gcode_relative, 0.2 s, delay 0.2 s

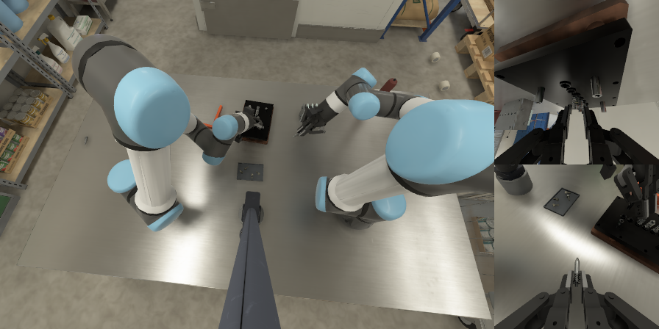R 362 -188 95, -29 53 -80, 86 50 2, 11. L 411 28 83, 65 -31 -70, 43 90 0, 21. Camera -104 6 838, 36 4 -93, 10 -100 0

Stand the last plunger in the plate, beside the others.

T1 G91 G1 X2.4 Y28.6 Z6.7 A-8.8 B-6.8 C9.8 S0.0
T2 G91 G1 X-4.3 Y33.4 Z7.9 A1.4 B5.4 C1.6 S21.0
